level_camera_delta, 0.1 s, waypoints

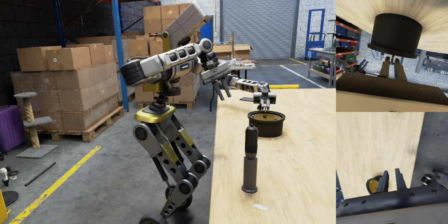R 213 232 965, 38 91 -19, -92 37 -10, 19. L 470 360 1214, -28 25 -93, 96 0 -29, 14. Base. Camera 467, -2 28 96, 100 6 0

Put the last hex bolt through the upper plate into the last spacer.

R500505500500499500500 L500504500500498500497 B500500500
